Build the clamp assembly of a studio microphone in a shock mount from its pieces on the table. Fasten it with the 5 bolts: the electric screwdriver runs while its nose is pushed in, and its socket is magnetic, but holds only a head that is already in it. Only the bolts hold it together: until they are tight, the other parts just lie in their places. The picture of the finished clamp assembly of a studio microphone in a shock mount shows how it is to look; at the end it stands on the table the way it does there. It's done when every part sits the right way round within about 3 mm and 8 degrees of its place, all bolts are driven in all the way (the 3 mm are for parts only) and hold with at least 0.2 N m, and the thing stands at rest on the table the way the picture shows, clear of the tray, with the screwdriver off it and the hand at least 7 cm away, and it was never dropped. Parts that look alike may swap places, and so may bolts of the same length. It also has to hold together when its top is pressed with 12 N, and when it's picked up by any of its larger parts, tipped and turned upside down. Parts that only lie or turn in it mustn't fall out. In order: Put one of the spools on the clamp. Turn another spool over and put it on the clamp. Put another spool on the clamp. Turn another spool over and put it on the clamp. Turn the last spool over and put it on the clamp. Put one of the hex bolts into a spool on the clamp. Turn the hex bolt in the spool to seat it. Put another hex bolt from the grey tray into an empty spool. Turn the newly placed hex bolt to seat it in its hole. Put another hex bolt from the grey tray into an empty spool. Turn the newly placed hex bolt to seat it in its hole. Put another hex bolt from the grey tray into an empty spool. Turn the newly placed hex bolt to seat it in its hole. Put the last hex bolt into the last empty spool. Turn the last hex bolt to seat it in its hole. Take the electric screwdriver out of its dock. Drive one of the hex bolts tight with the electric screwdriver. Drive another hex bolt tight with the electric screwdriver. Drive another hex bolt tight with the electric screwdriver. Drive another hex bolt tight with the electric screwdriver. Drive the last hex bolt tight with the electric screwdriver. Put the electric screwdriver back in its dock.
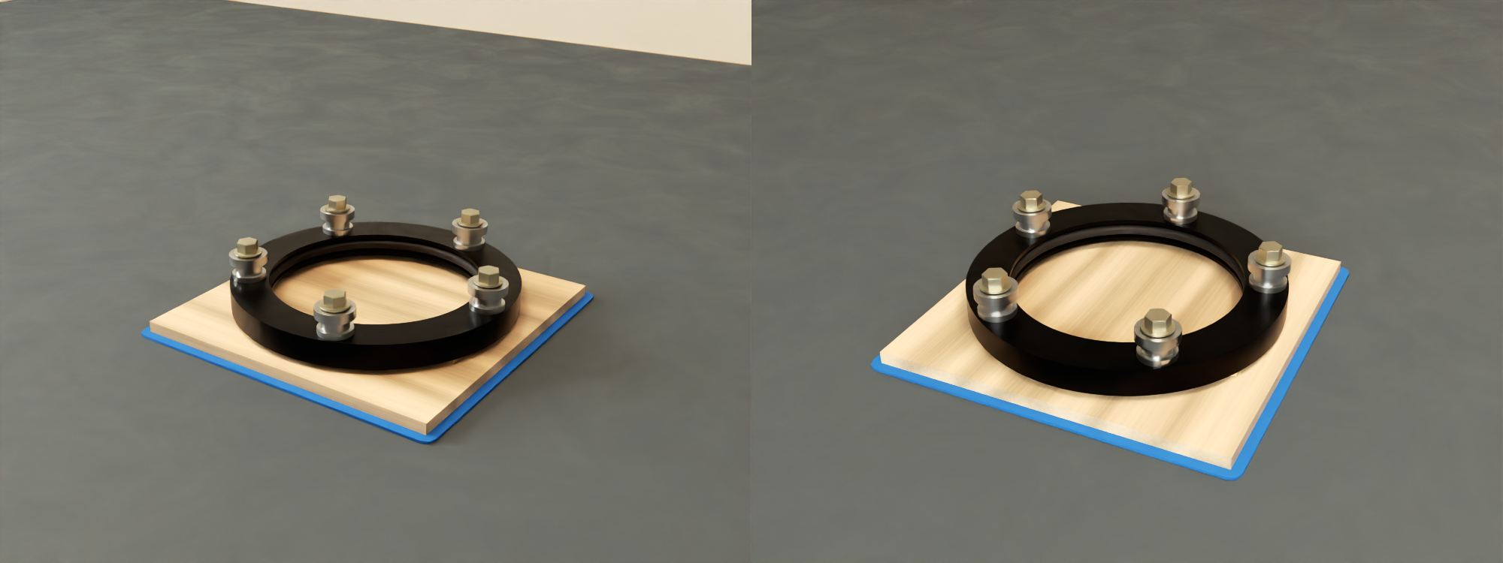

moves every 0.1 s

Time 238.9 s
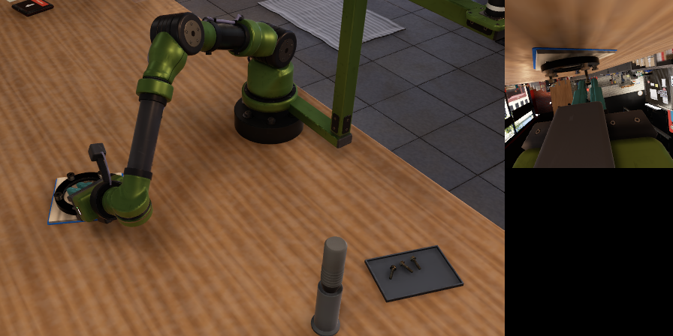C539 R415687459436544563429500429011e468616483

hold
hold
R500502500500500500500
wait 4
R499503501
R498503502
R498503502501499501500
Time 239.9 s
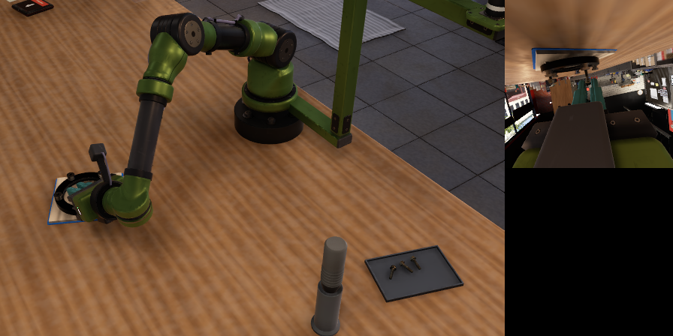C539 R414687459436543563429499429011e468616483

R499503501503500503500
R501501499506500505500
R502499498508500508500
R503498497509500509500
R503499496510500510500
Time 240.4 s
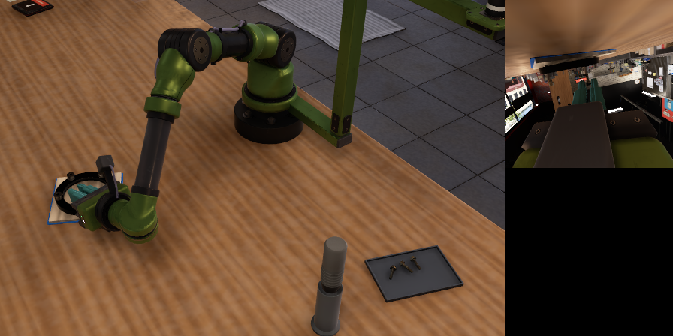C539 R415688459432531567430499429011e472621477

R502500497509500509500
R502500498507500507500
R502499498504500504500
R501499499502499502500
hold
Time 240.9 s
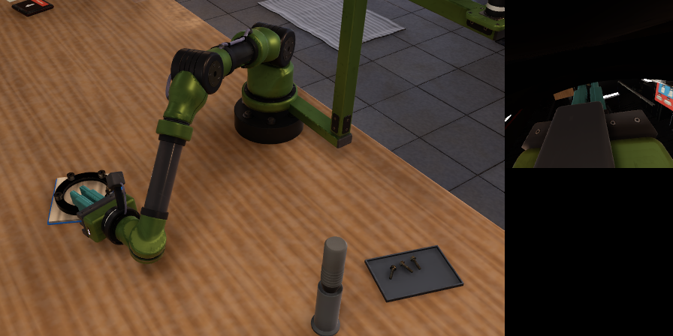C539 R416688458429514569430499429011e477627472

hold
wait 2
R500501500
R499502501
R500503501
R501504501
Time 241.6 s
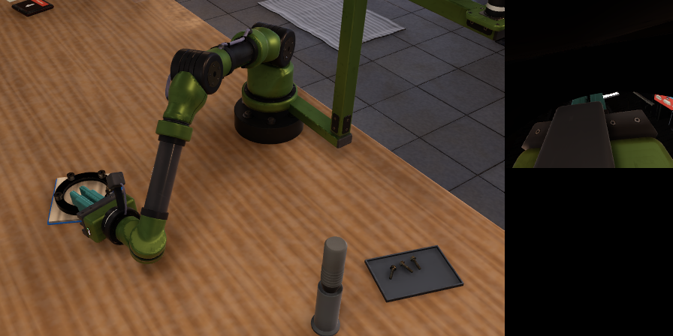C539 R416688458429514569430499429011e476628472

R501505501e496504501
R501505500
R500505500
R500504500
R500503500
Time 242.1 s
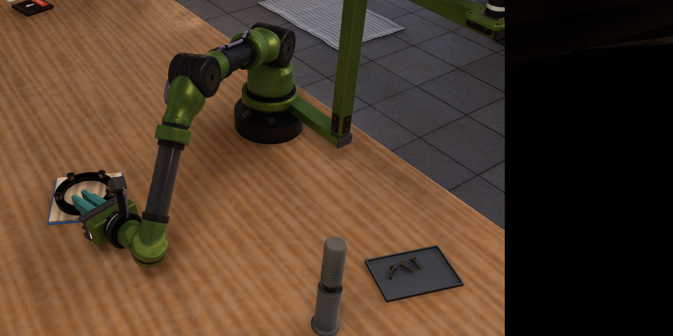C539 R416691458429514569430499429011e475630472

hold
R500500500
hold
hold
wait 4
R500500500500500500519
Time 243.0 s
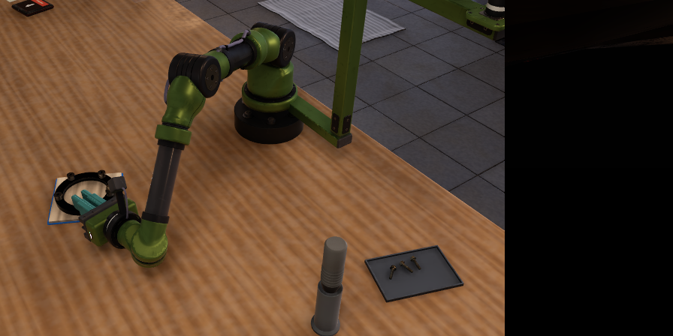C539 R416691458429514569430499429011e475630472

hold
hold
hold
hold
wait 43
R500500500499500499500
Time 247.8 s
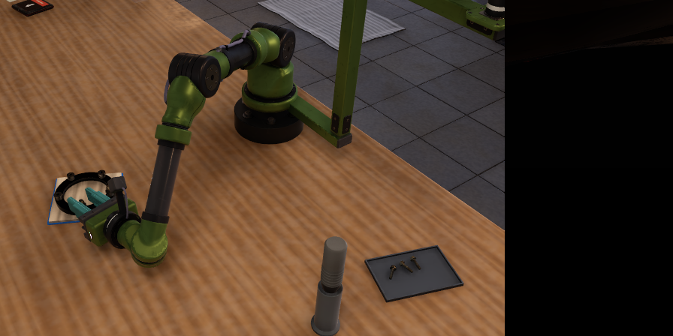C539 R416691458429514569430499429030e475630472

R500499500497498497500
R500499500493495493500
R499499500489492487500
R499500500486489482503
R500501500484488479500
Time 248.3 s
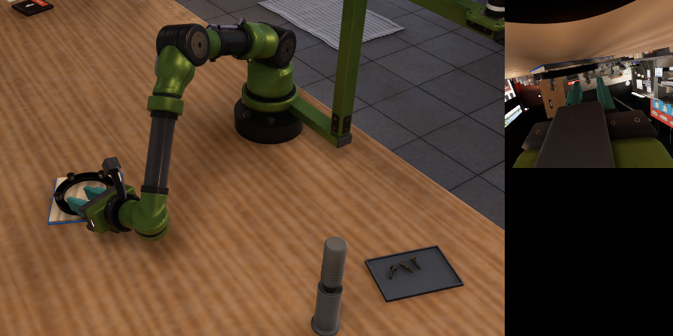C539 R416690458427532560437500423030e469616481

R501501499484487477500e474464548
R501501499485487476494
R501501500486487475500
R502502500487486475500
R501503500489486474500
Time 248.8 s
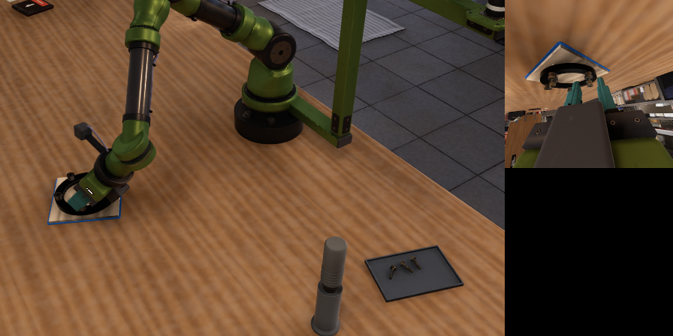C539 R417691458442578525460500408026e457602507

R500503500490487473500e479500544
R500502500491487473500
R500502500493486473500
R499502500494487475497
R499503500496489479507
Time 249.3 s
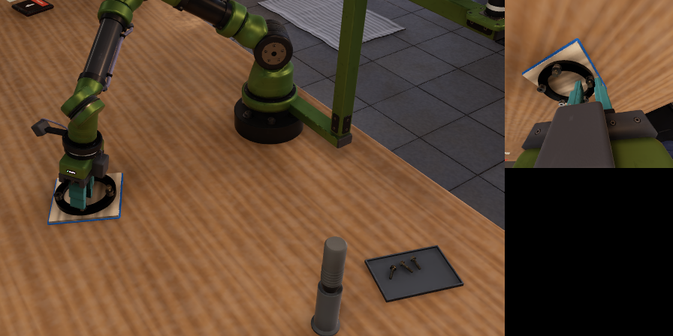C539 R417692458484599502484500401024e447606525

R500503500498492484500
R501503500499496491500
R501503500500498496500
hold
hold
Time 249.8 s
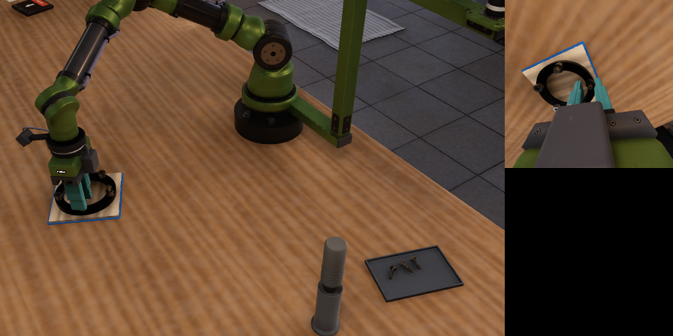C539 R417694458500600500492500400024e444611526

hold
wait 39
R499500500
R498500499
R498500498500500500485
hold
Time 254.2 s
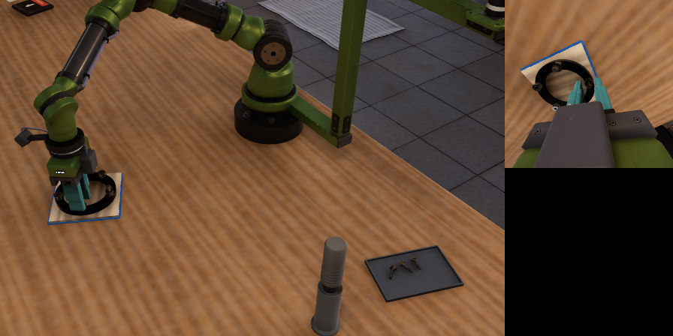C539 R416694458499600500492500400024e444611526

hold
hold
hold
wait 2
R500501500
R500501500500502500500
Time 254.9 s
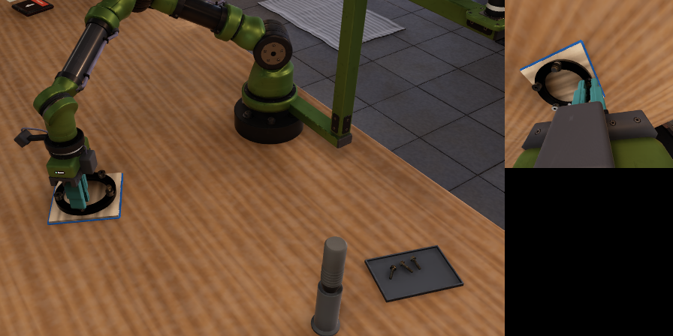C539 R416694457499600500492500400011e444611526

R500501500500511500500e499502502
R500501500500522500500
R500501500500537500500
R500501500500550500500
R500501499500555500500e502497498
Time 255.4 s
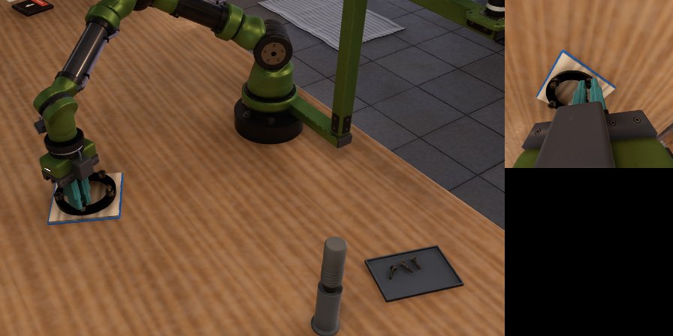C539 R416694458499600500435499424011e444610525

R500501499500555500500
R501501500500555500500
R501501500500556500500e503496498
R501501499500556500500
R501501499500556500500
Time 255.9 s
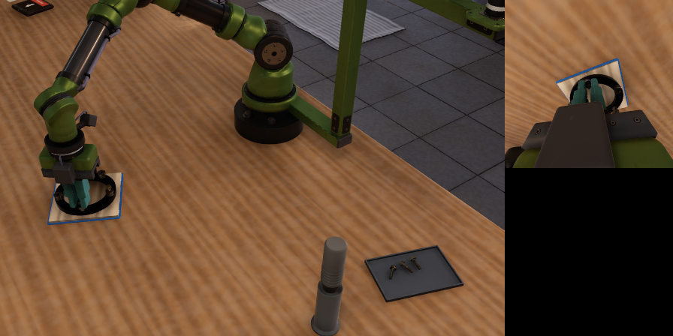C539 R416694458499600500401499517011e446608524

R500501499500555500500e503497497
R500500499499555500500
R500500499499556500500
R500500499500556500500
R499500500500555500500e504496496
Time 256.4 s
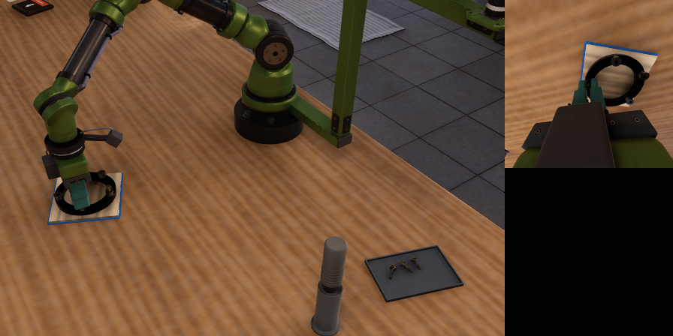C539 R416694458500600501454499589011e449605521

R499500500499555501500
R499501500499556501500
R499501501500556500500e504496495
R500501500500556499500
R500501500500556500500
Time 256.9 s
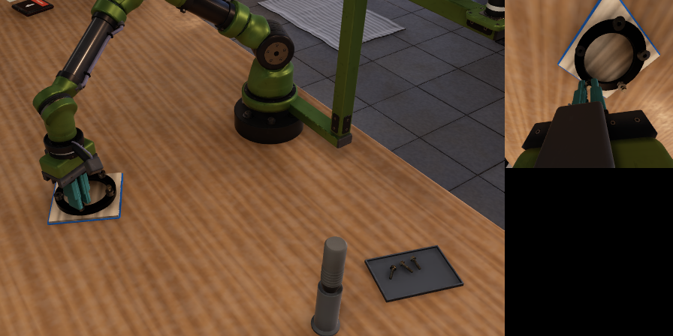C539 R416694458500600500561500579012e451603518

R500501500500555500500e506496494
R499501500500555500500
R500501500500556500500
R500500500500553500500e506496493
R500500500500541500500
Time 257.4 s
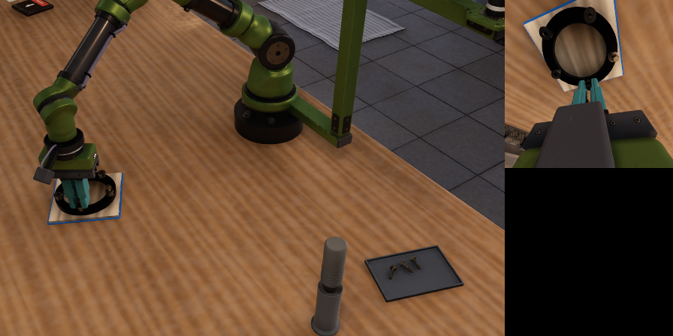C539 R416694458500600499600500492011e455600514

R500499499500527500513
R499500500500514501500
hold
R499500500
hold
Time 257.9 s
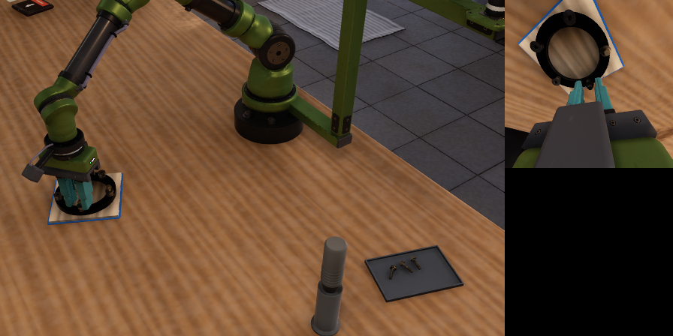C539 R416694457499600499597501474024e456599513

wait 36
R501499500
hold
hold
R500500500500500500476
hold
hold
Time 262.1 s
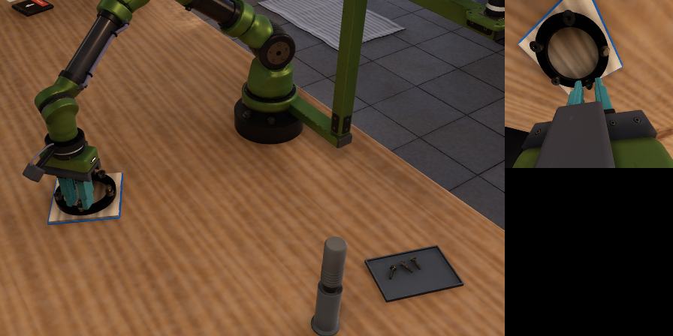C539 R416694457499600499597501475024e456599513

hold
hold
hold
hold
hold
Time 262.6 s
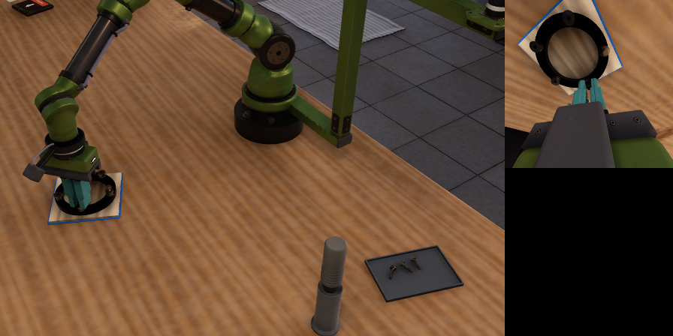C539 R416694457499600499597501475011e456599513

hold
hold
hold
hold
hold
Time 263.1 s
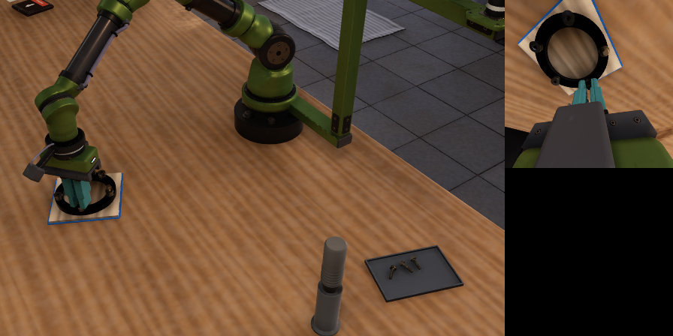C539 R416694457499600499597501475011e456599513

R500501500
R500502501
hold
hold
R500502501501500499500
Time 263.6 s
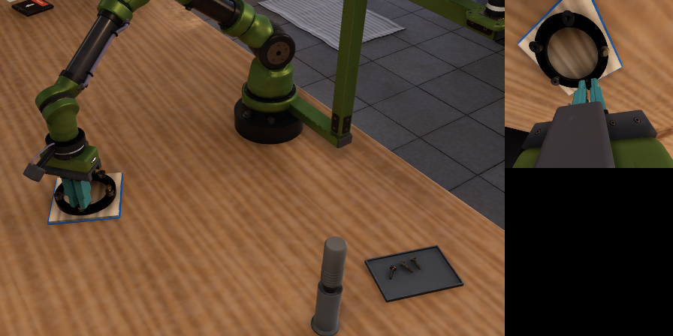C539 R416694457499600499597501475011e456599514

hold
hold
hold
hold
hold
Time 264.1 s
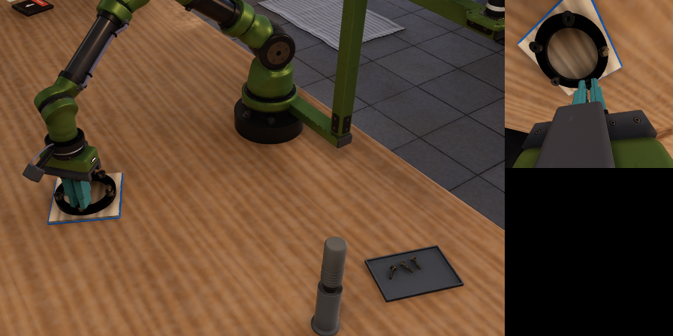C539 R416694457500600500597500475011e456599513

R500501501
R501500501
R502500501
hold
R501501500
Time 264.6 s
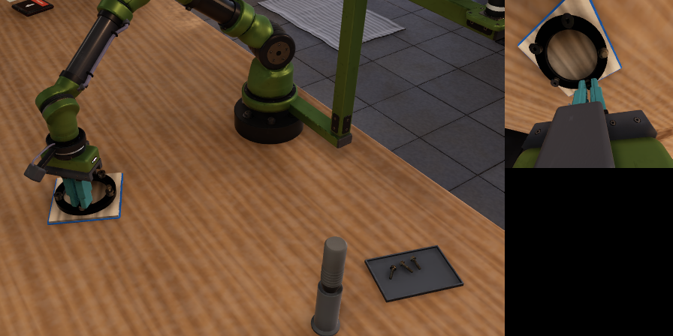C539 R417694458500600500597500475011e456599513

hold
hold
hold
hold
R500500500500500500516
hold
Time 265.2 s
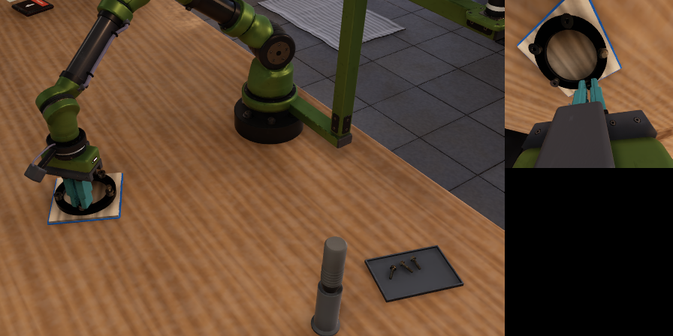C539 R417694458500600500597500475011e456599513

hold
hold
hold
hold
hold
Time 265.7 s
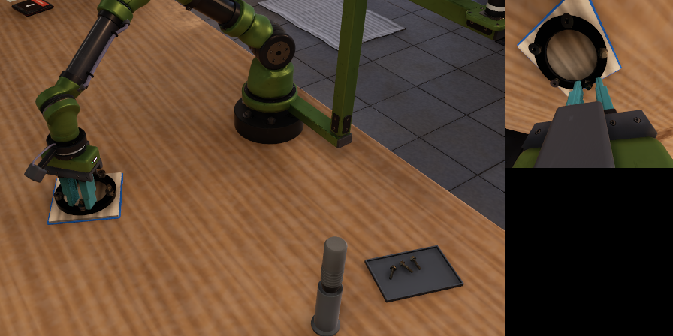C539 R417694458500600500597500475027e456599513

hold
hold
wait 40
R499500499500494500500
R499499499500486500503
R500498500500473500500
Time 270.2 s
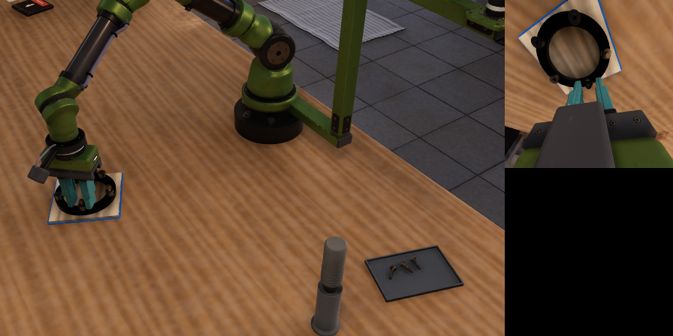C539 R417694457500600500599500489027e456599513

R500498500500460500500e494503508
R499499501500453500500
R499499501500450500495
R500499500500448500500
R500499500500448500500e493505509
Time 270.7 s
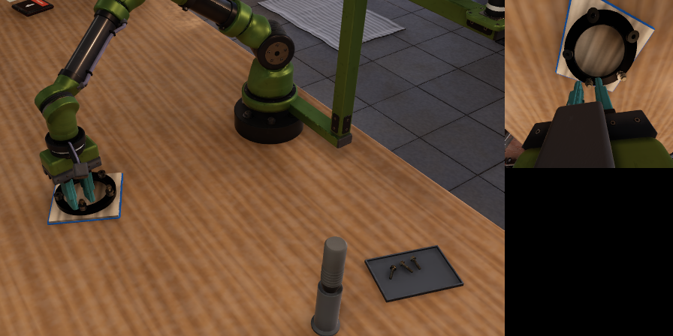C539 R417693458499600500570500571025e453601517

R500500500500449500500
R500500500500449500500
R500500500500448500500
R500500500500448500500e494506507
R500500499500448500500
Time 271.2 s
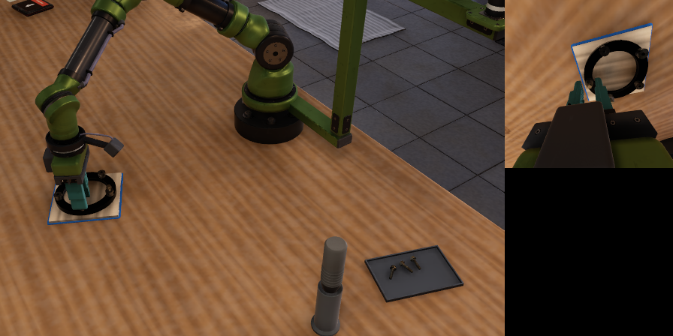C539 R417693458499600500482500598025e450604521

R499500500500449500500
R499499500500449500500
R500500500500448500500e494506505
R500500500500448500500
R500500500501448500500
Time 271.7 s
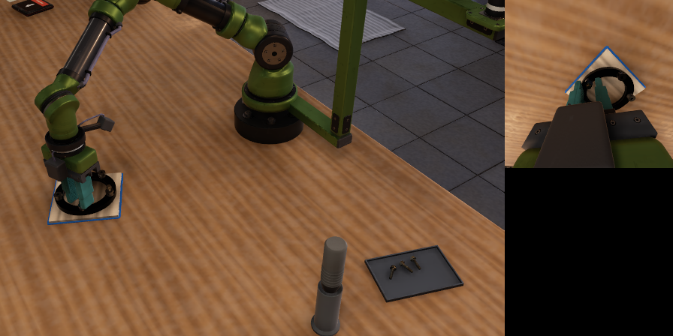C539 R416693458499600499414499551025e447606523

R500500500501448500500e496506503
R500500500500449500500
R500501500500455500500
R501502499500462500500
R500502499500475500500
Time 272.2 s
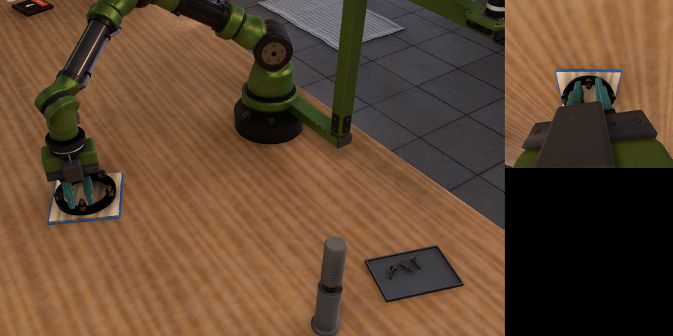C539 R416693458499600500406499467025e446608525

R500502500500488500500
R500501500500496500500
hold
hold
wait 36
R501501500500500500484
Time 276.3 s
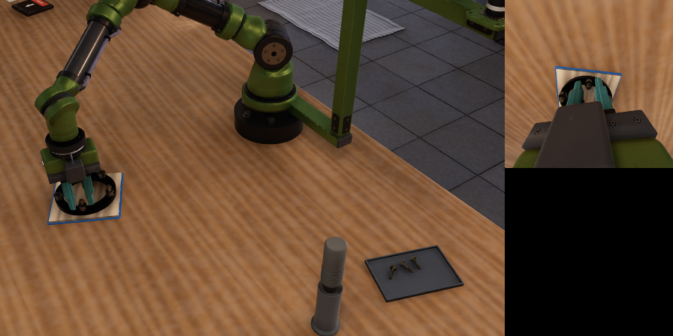C539 R416694458499600500410499457025e445609525

hold
R500500501
hold
hold
hold
hold
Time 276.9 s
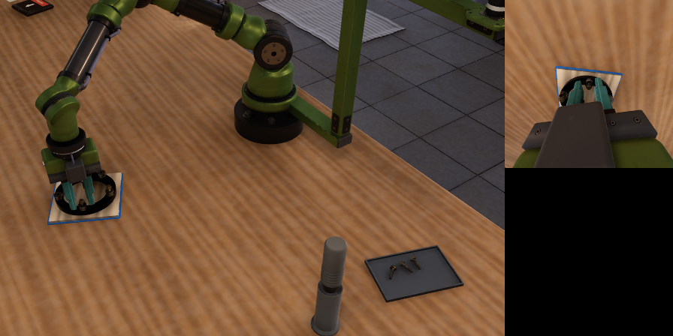C539 R417694458499600500410499457025e445609525

hold
hold
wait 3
R500501500
R500502500500506500500
R500502500500515500500e499502500
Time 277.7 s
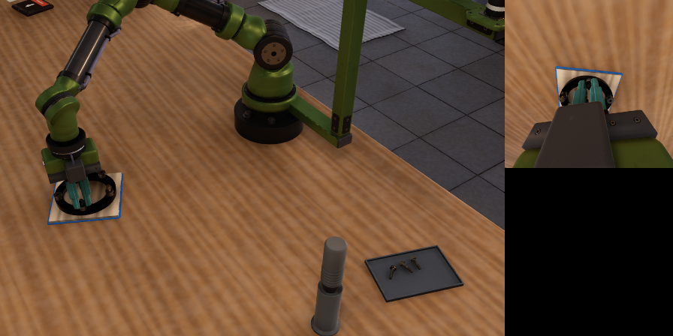C539 R417694458499600500408499460011e445609525

R500502500500530500500
R500502499500545500500
R500502500500553500500e502497496
R500502500500555500500
R500502500500556500500
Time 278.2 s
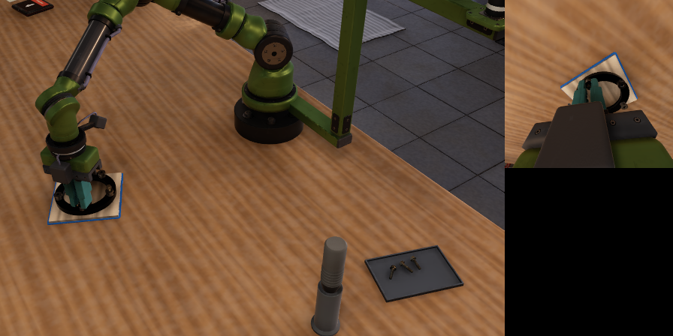C539 R417694458499600500407499537011e447607523

R500502500500557500500e503496496
R500502500500557500500
R500501500500556500500
R500502500500556500500e504496496
R500502500500556500500
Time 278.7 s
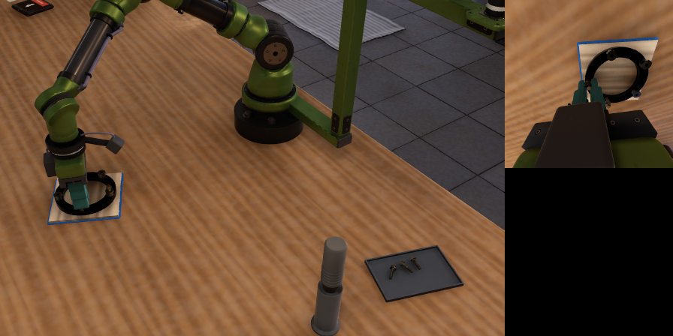C539 R417694458499600500484500599011e449605521

R500502501500556500500
R500502501500556500500
R500502501500556500500e505496495
R500502501500556500500
R500502500500556500500
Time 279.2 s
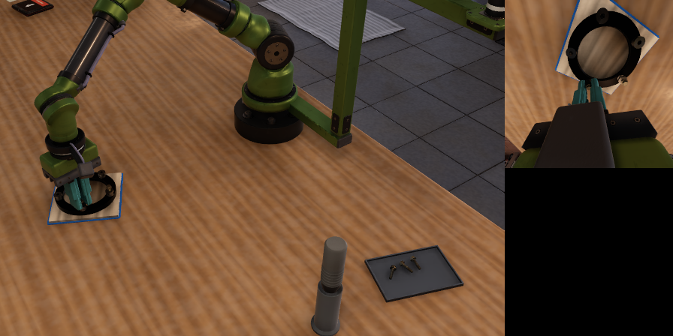C539 R416694458500600499577500564011e452602518

R500502500501556500500e506496493
R501502500501555500500
R501502500500555500500
R501502500500556500500
R501502500500556500500
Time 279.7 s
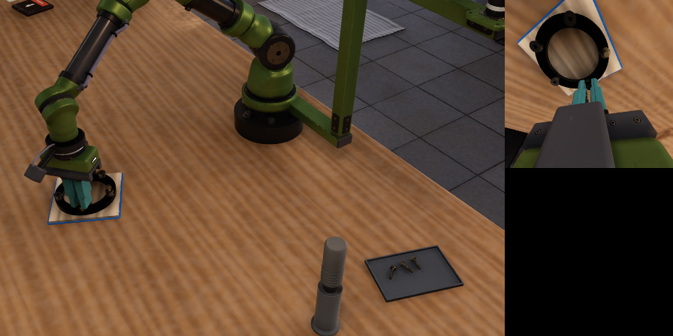C539 R417694458500600499597500477011e456599513

R501502500500548500500
R501502500501535500500e513495483
R501502500501527499500e523494472
R501502500500525500500e530496464
R501502501500525500500e531500463
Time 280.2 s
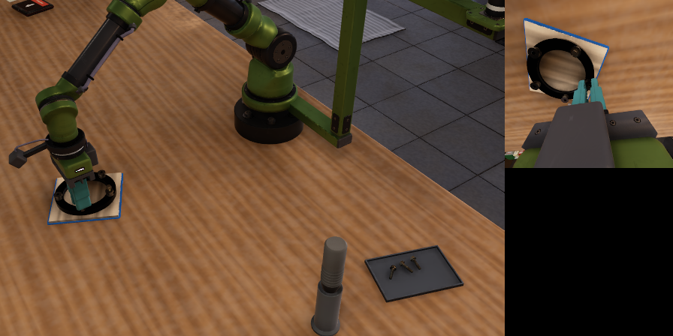C539 R417694458500600500558500418011e466596502

R501502501500524500500e529505464
R501501501501521500513e526508468
R501501500501513500500
hold
hold
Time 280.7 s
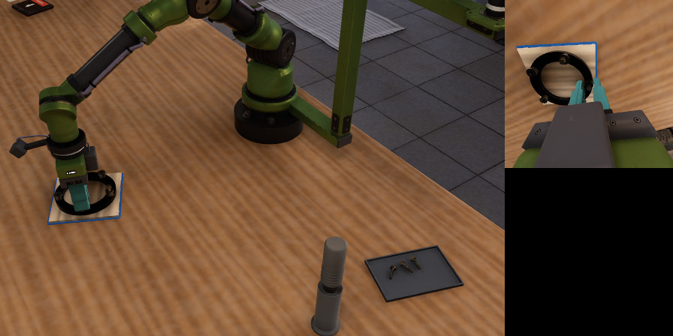C539 R417694458500600499527500404024e476598490

hold
hold
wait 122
R500499500
R500495501e504499498
R501490500500499500500
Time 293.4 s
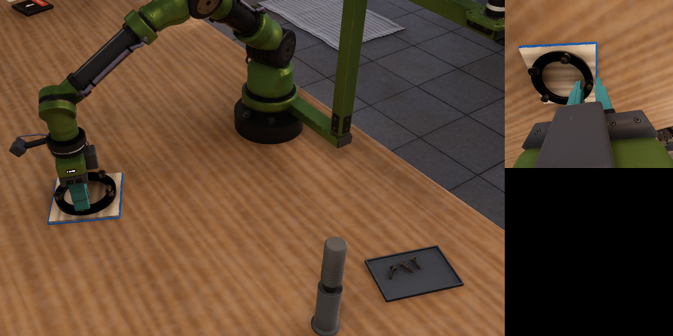C539 R417693458500600500527500404024e477598490

R506484498500495500500e512493499
R513481497500489500500e518490499
R522482495500482500500
R529486493500475500500
R534490493500468500500
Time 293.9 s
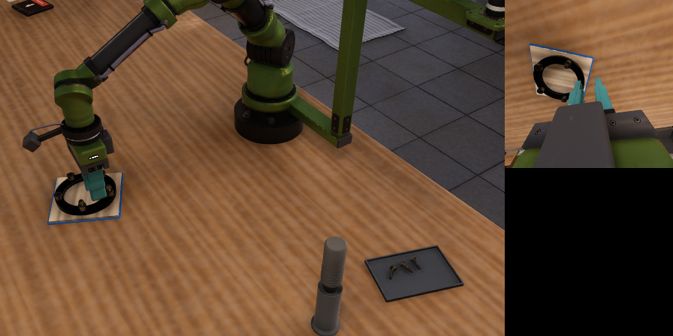C539 R428684455499600499556500417024e485592491

R538493493500464500500
R540494493500463500500
R541496492500463500504
R541497492500463500500
R541498491500463500500
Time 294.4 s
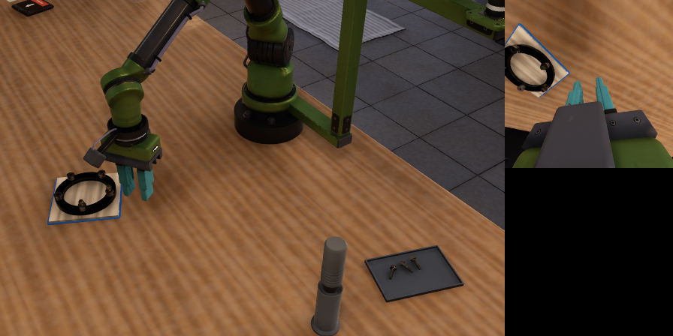C539 R447682452499600499594500466028e494583499

R541498491500463500500
R542497492501463499500
R543497493501463499500
R544498494500463500500
R544498493500463500503
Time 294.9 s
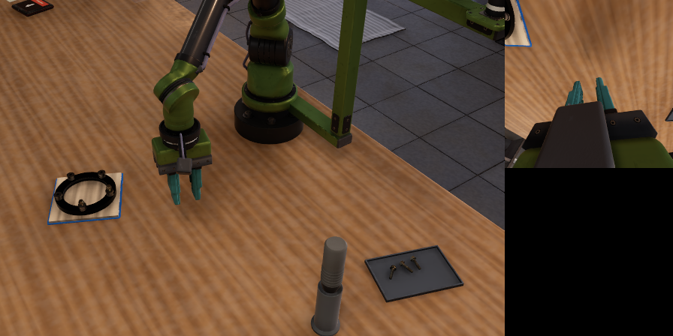C539 R472681447499600499591501541028e501579504

R543499492500463499500
R542500492500464499500
R541501493500463500495
R542501492500463500500
R543500491500463499500
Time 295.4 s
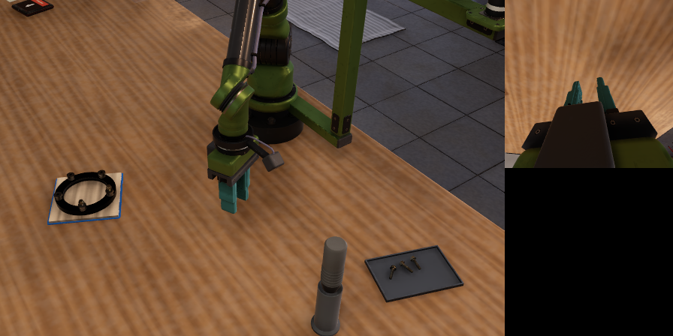C539 R493681444500600499550501587031e505578506

R542499491500463499505
R542499491500463499500
R542500492500464499500
R543501493500463500500
R543502493500463500500
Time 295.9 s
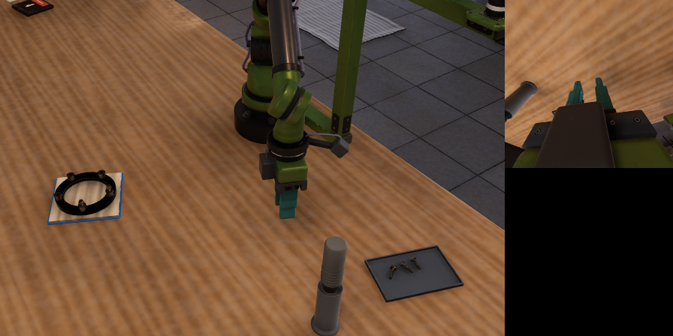C539 R518681439500600500476500597026e509579503

R543504492500463500500
R542505491500463499504e503509484
R542505491500463499500
R541506491500463500500
R542507492500463500500e503515479
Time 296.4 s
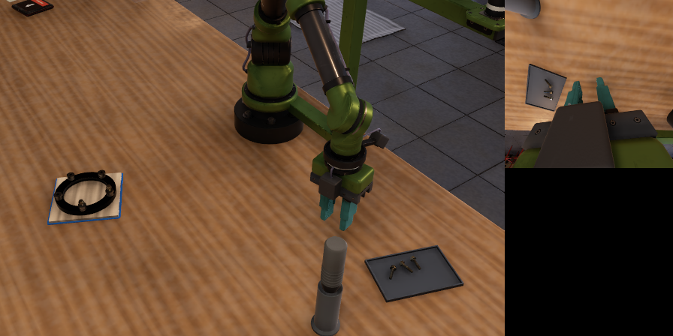C539 R541684434500600501419500559030e513584494

R542508492500463499497
R541509492500464499500e502520476
R543511494500463500500e503524474
R541512494500464500500e505526474
R539514495500466500500e506529475
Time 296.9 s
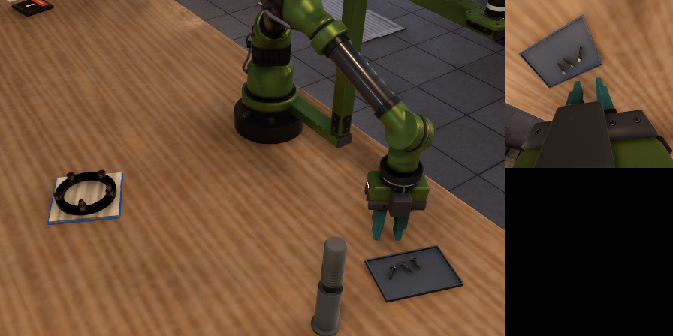C539 R564689431499600501400499494027e515596481

R534516494500470500500e505531476
R526517495500477499500e504528480
R518515497500485499500e503521486
R509511498499492500500
R504507499
